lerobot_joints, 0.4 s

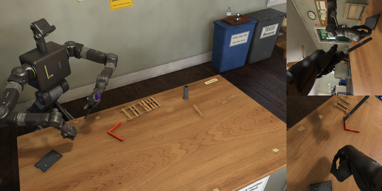R joints 70 57 -75 94 92 -73 -23, 442 -278 845, -31 -20 -93, 47 82 -33, 0, tips 18 40 106, 20 51 108, 7 45 63, -10 43 56, -22 42 51. L joints 79 22 -78 88 -96 19 121, 578 -115 1023, 70 -45 -55, 28 89 -36, 0, tips 64 -96 79, 21 -30 75, 5 -27 64, -11 -25 60, -29 -45 74. Torso joints 276. Base. Camera 1516 -922 2001, -47 65 -59, 83 56 -5
{"right_j1.pos": 69.9, "right_j2.pos": 57.4, "right_j3.pos": -74.8, "right_j4.pos": 93.9, "right_j5.pos": 92.3, "right_j6.pos": -73.3, "right_j7.pos": -22.9, "right_grip.pos": 0, "right_thumb_x.pos": 17.6, "right_thumb_y.pos": 39.6, "right_thumb_z.pos": 106.4, "right_index_x.pos": 19.5, "right_index_y.pos": 51.4, "right_index_z.pos": 108.0, "right_middle_x.pos": 6.6, "right_middle_y.pos": 45.2, "right_middle_z.pos": 62.9, "right_ring_x.pos": -10.2, "right_ring_y.pos": 43.3, "right_ring_z.pos": 56.2, "right_little_x.pos": -22.1, "right_little_y.pos": 42.0, "right_little_z.pos": 51.3, "left_j1.pos": 78.5, "left_j2.pos": 22.3, "left_j3.pos": -78.0, "left_j4.pos": 88.0, "left_j5.pos": -95.8, "left_j6.pos": 19.0, "left_j7.pos": 121.4, "left_grip.pos": 0, "left_thumb_x.pos": 64.5, "left_thumb_y.pos": -96.4, "left_thumb_z.pos": 78.8, "left_index_x.pos": 20.9, "left_index_y.pos": -29.8, "left_index_z.pos": 74.7, "left_middle_x.pos": 4.7, "left_middle_y.pos": -26.8, "left_middle_z.pos": 63.6, "left_ring_x.pos": -11.0, "left_ring_y.pos": -25.4, "left_ring_z.pos": 60.1, "left_little_x.pos": -28.9, "left_little_y.pos": -45.3, "left_little_z.pos": 74.3, "t1.pos": 276.2, "forward.pos": 0.0, "left.pos": 0.0, "turn_left.pos": 0.0}

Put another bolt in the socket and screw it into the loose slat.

{"right_j1.pos": 67.5, "right_j2.pos": 57.3, "right_j3.pos": -71.6, "right_j4.pos": 94.9, "right_j5.pos": 97.8, "right_j6.pos": -70.8, "right_j7.pos": -40.4, "right_grip.pos": 0, "right_thumb_x.pos": 19.7, "right_thumb_y.pos": 54.6, "right_thumb_z.pos": 97.3, "right_index_x.pos": 22.4, "right_index_y.pos": 35.5, "right_index_z.pos": 95.0, "right_middle_x.pos": 6.6, "right_middle_y.pos": 45.2, "right_middle_z.pos": 62.9, "right_ring_x.pos": -10.4, "right_ring_y.pos": 43.4, "right_ring_z.pos": 56.0, "right_little_x.pos": -21.8, "right_little_y.pos": 42.0, "right_little_z.pos": 51.3, "left_j1.pos": 78.7, "left_j2.pos": 22.3, "left_j3.pos": -77.9, "left_j4.pos": 88.0, "left_j5.pos": -95.7, "left_j6.pos": 19.2, "left_j7.pos": 121.6, "left_grip.pos": 0, "left_thumb_x.pos": 64.2, "left_thumb_y.pos": -96.0, "left_thumb_z.pos": 79.8, "left_index_x.pos": 21.3, "left_index_y.pos": -29.9, "left_index_z.pos": 71.7, "left_middle_x.pos": 5.1, "left_middle_y.pos": -28.5, "left_middle_z.pos": 62.0, "left_ring_x.pos": -10.7, "left_ring_y.pos": -26.9, "left_ring_z.pos": 57.6, "left_little_x.pos": -28.9, "left_little_y.pos": -45.1, "left_little_z.pos": 74.0, "t1.pos": 276.3, "forward.pos": 0.0, "left.pos": 0.0, "turn_left.pos": 0.0}
